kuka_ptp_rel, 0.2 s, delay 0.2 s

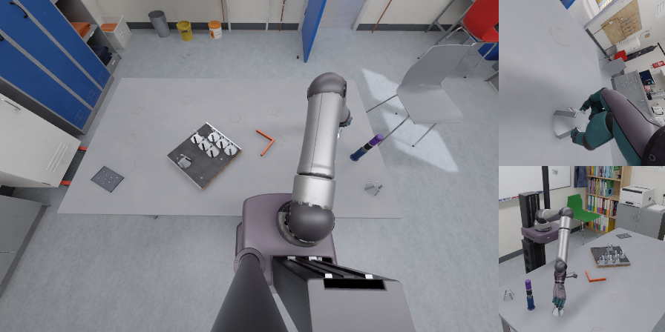R joints 10 72 -30 75 65 3 -52, 607 -354 54, -15 -27 -95, 87 -49 0, 24, tips 15 20 124, 15 73 125, 6 44 70, -10 40 63, -21 39 57. Torso joints 746. Base. Camera 3 153 849, 41 1 -91, 1 -100 0

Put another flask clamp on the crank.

PTP_REL {A1 -1.31, A2 -5.13, A3 2.61, A4 5.62, A5 -1.24, A6 -2.42, A7 -1.73}
GRIP(8.7)
SET_middle({middle_x 0.0, middle_y 0.0, middle_z -1.9})
SET_ring({ring_x 0.0, ring_y 0.4, ring_z -1.5})
SET_little({little_x 0.4, little_y 0.6, little_z -1.1})
